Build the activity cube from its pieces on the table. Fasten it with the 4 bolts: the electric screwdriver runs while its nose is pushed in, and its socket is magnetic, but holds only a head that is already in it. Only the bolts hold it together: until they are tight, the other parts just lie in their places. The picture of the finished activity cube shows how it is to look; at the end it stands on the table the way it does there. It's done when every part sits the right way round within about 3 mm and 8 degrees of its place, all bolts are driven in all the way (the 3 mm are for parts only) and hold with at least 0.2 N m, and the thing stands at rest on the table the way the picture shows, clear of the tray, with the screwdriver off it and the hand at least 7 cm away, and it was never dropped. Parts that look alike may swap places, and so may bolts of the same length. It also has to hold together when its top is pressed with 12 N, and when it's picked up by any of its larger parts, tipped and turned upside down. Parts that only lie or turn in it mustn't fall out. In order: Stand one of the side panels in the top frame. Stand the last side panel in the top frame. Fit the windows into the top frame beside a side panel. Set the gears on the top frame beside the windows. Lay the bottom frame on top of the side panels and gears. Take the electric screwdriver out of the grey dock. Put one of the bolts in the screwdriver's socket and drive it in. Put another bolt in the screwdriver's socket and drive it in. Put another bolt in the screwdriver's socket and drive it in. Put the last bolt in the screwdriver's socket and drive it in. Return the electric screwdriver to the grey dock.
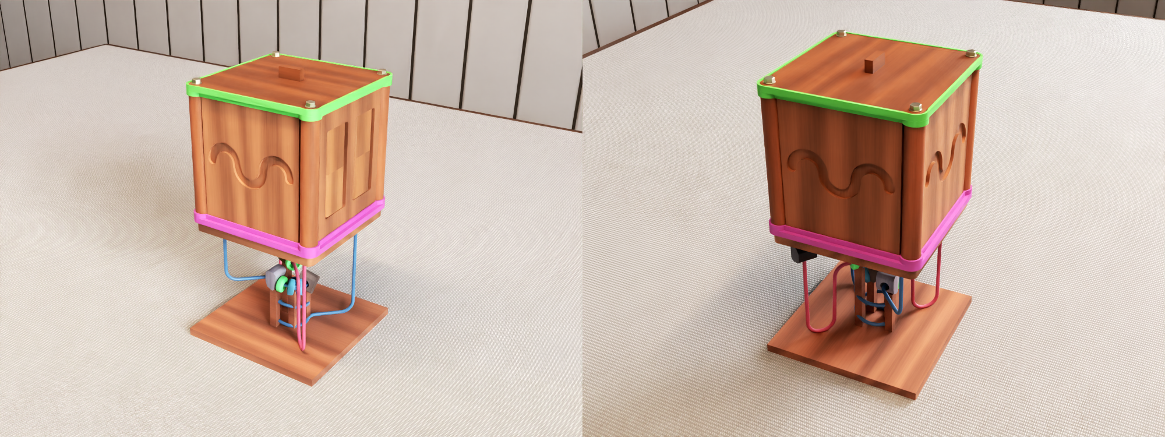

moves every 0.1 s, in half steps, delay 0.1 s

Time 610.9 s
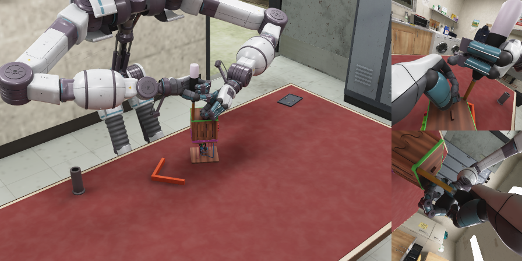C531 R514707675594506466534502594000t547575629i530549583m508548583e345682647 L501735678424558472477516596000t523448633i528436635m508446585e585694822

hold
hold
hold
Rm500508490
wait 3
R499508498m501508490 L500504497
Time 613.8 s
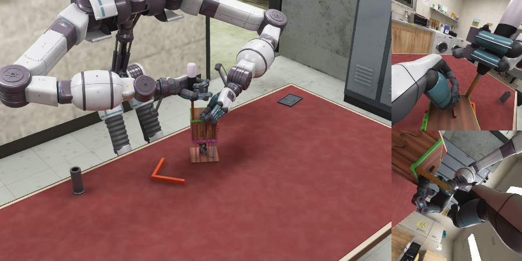C531 R512705675594503465535501594000t547575629i530549583m508548583e342685649 L501738678424558472477516596000t523448633i528436635m508446585e584695821

R500490500
R498484501
R498482501
R500484500 L499504498
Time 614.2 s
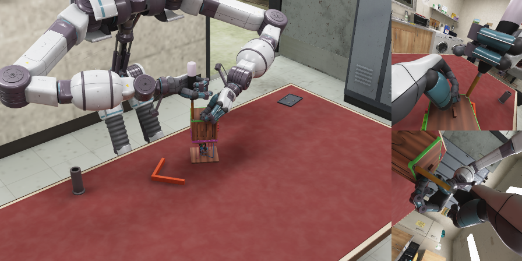C531 R512704675594502465535501594000t547575629i530549583m508548583e342685649 L501738678424558472477516596000t523448633i528436635m508446585e584695821

R502486499 L499500498
R500488500 L497496500
L498490501
R500494503 L498486501
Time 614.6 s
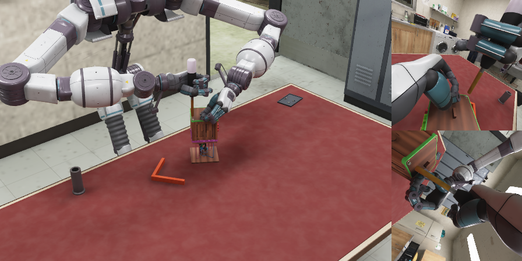C531 R512701674594502465535501594000t547575629i530549583m508548583e342683649 L501738677424558472477516596000t523448633i528436635m508446585e584696821

hold
Ri500507490
hold
R500500500 L500500500
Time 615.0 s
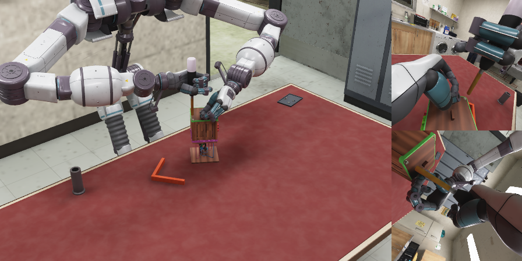C531 R512700675594502465535501594000t547575629i529549583m508548583e342682649 L501736678424558472477516596000t523448633i528436635m508446585e584695821

hold
hold
hold
hold
Ri501506490
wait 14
Rm499508490
hold
hold
Rm500508490
hold
hold
hold
hold
hold
hold
Ri502506489
Rm501508490
hold
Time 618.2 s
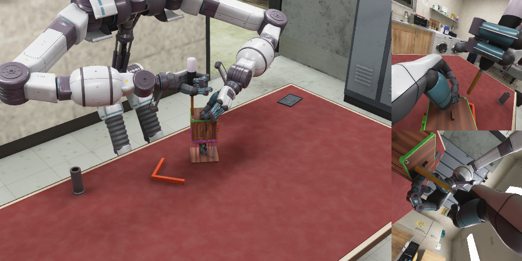C531 R512700675594502465535501594000t547575629i529549583m507548583e342682648 L501736678424558472477516596000t523448633i528436635m508446585e584695821

hold
Ri501506490
hold
hold
Rm500508490
Ri500506490
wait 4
Rm499508490
hold
hold
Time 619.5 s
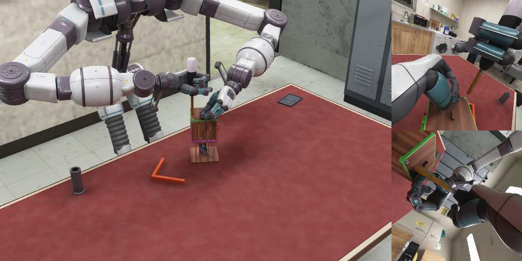C531 R512700675594502465535501594000t547575629i529549583m507548583e342682648 L501736678424558472477516596000t523448633i528436635m508446585e584695821

Rm500508490
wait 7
Ri501506490
Rm501508490
hold
L500496500
R500500500 L500490500
L500484500
R500498500 L505478506t502494496i501505497
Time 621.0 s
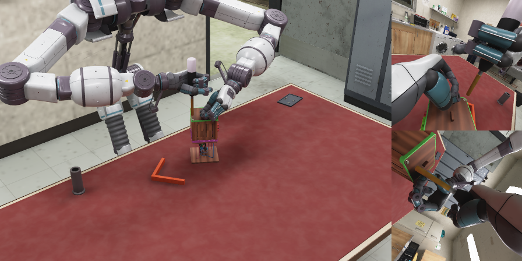C531 R512700674594502465535501594000t547575629i530549583m508548583e342682648 L501734678424558472477516596000t523448633i528436635m508446585e584695821

R500494503m500508490 L518474519502498499500t501498498i500501499m500500503e511468522
R502488506 L537476538504496495500t501504499i499495500m500501505
R507482513500498503500 L554486562506496491500t501507500i499492501m500502505
R511478519500494503500 L567498580509494489500m500501504
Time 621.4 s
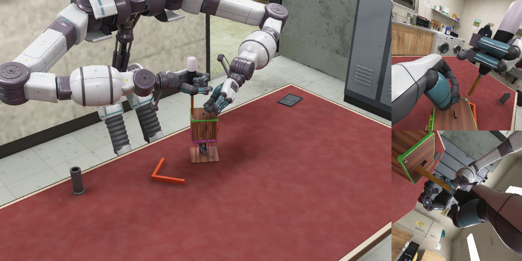C531 R512699675594503466534501594000t547575629i530549583m508548583e342682648 L507730683426560471475515596000t524450633i528434634m508446589e586690826

R515474528501492502500 L571508585509494489500m500499503
R519474533501492502500 L567514583509494489500m500499502
R520476535501490502500 L566516581509494489500m500499502
R520476535501490502500 L567518580508494487500e484458588
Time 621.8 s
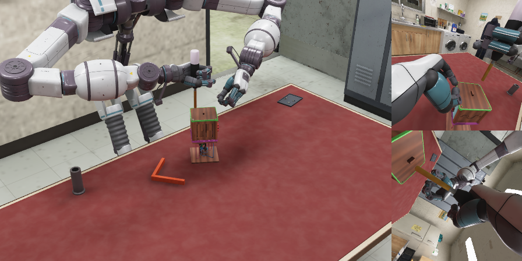C531 R516693681596502471529501596000t547575629i530549583m508548583e346678645 L522732700433568471471512595000t524455633i527428636m508446592e586681846

R520478535501490502500 L570520580508494487500
R521478536500490503500 L570522580509494489500
R522480538500490503500 L567526583510494490500
R522480538500492503500m499508490 L568524581509494489500
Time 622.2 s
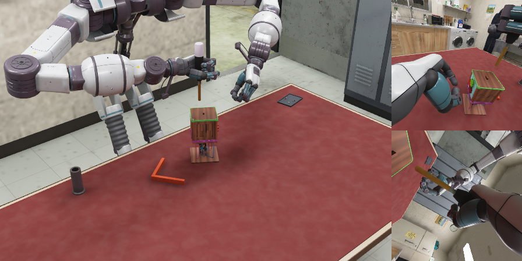C531 R520689689598503478522501598000t547575629i530549583m508548583e353673642 L537737717440575472468510594000t524456633i527428636m508446593e582673865

R521480539501492502500 L567524580509494489500
R520478538501490502500 L567526580507494490500
R521480539501490502500 L567526580507494490500
R522480538500490503500 L567528583509494489500
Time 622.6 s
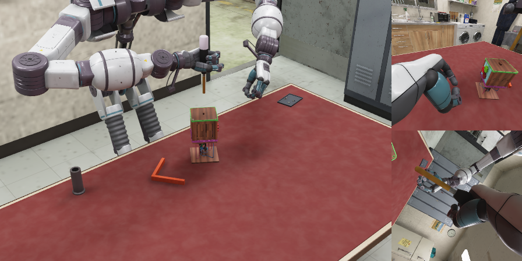C531 R525685697599503484516501599000t547575629i529549583m507548583e362670640 L552742734448581473464507593000t524456633i527428636m508446593e576667880

R522484541500490503500m500508490 L566528581509494489500
R522482538501490502500 L566528581507494490500
R522484538501492502500 L567530580507492490500
R521482536500492503500 L566530581509492489500
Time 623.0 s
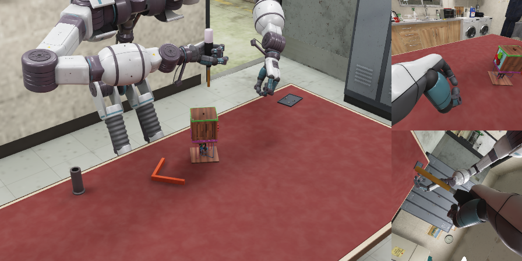C531 R530682705600503491509501600000t547575629i529549583m507548583e370666638 L567749751456586475460506591000t524456633i527428636m508446593e569661892

R521484539500490503500e543474494 L566532581509494489500
R521484539501490502500e545474495 L566532581509494489500e472484533
R522486538501490502500 L564534579507494490500
R522486538500490503500m501508490 L563534578506494488500
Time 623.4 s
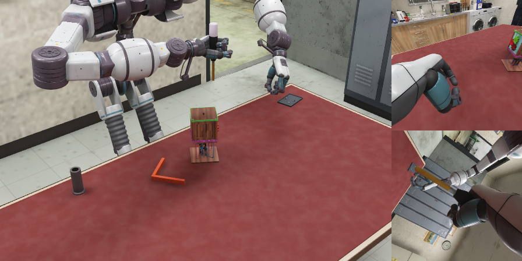C531 R535679714600503498502500600000t547575629i529549583m507548583e379663636 L581756768464591478456504590000t524456633i527428636m508446593e563655899

R522482538498490501500 L564534579508494487500
R521488539498490501500 L564536579509492489500
R521488539501490502500e546480502 L563538578509492489500
R524488540501490502500e547478503 L565540577509494489500
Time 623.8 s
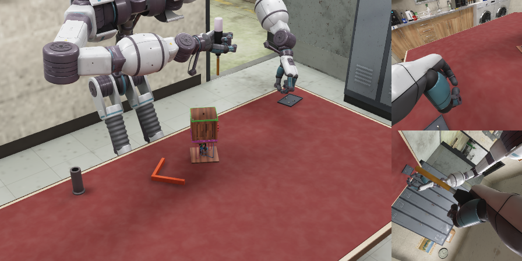C531 R540676722600503505495501600000t547575629i530549583m508548583e389658636 L595763784472594481451503587000t524456633i527428636m508446593e559653904

R524490540500490503500e550476504 L565540577507494490500e488504511
R525492541500490503500e550476504 L563542578507492490500
R522496541500490503500e551476505 L563546578508492487500
R520494538498490501500m500508490e546476506 L560544570508494487500
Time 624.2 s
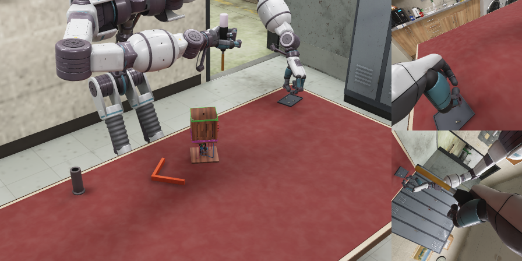C531 R545674731599503512488501599000t547575629i530549583m508548583e399656636 L609772800480597485447502585000t524456633i527428636m508446593e557653906

R517506530e538490505 L545548559507496493500
R512506521500496500500e526496506 L532538538504498495500
R505508511 L518530522502498496500
R501506504 L507518510
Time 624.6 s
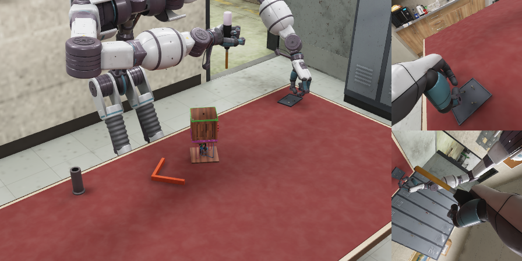C531 R548675737599502516484501599000t547575629i530549583m508548583e407655637 L619781811485598488446503584000t524456633i527428636m508446593e557656906

R498506501 L499510506
hold
R500498500500500503500m499508489
R500498500
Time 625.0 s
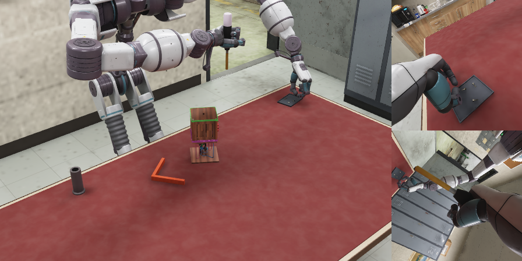C531 R548676737599502516484501599000t547575629i530549583m508548583e408656637 L619783812486598488445503584000t524456633i527428636m508446593e558656905

hold
hold
hold
hold
Rm500508490
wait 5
Rm501508490
hold
hold
hold
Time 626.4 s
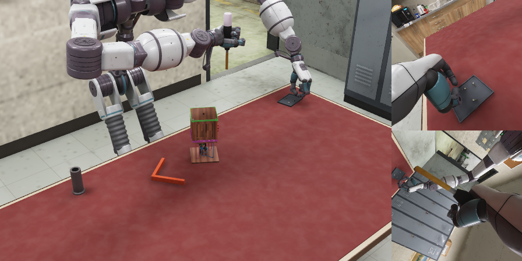C531 R548676737599503516484501599000t547575629i529549583m507548583e408655637 L619783812486598488445503584000t524456633i527428636m508446593e558656905

hold
hold
hold
hold
Rm500508490
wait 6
Rm499508490
hold
hold
hold
L499500498
L495504496500502500500
L491510494
Rm500508490 L488514494500504500500
L486516495
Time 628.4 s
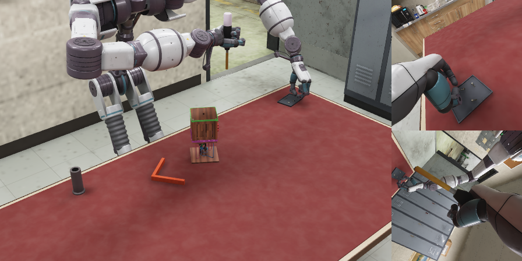C531 R548676737599503516484501599000t547575629i529549583m507548583e408655637 L618784811486598488446503584000t524456633i527428636m508446593e558656905

L489514495500502500500
L493512497500502500500
Rm501508490
hold
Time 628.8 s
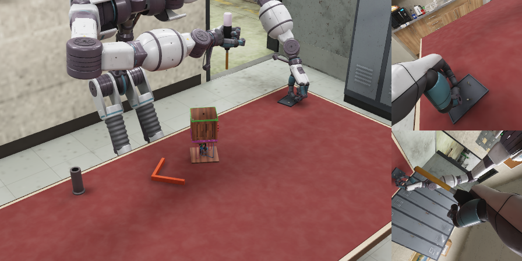C531 R548676737599503516484501599000t547575629i529549583m507548583e408655637 L616787810486598488448503585000t524456633i527428636m508446593e559657904

hold
L500500500
hold
L499502498
L500504500
L500506500
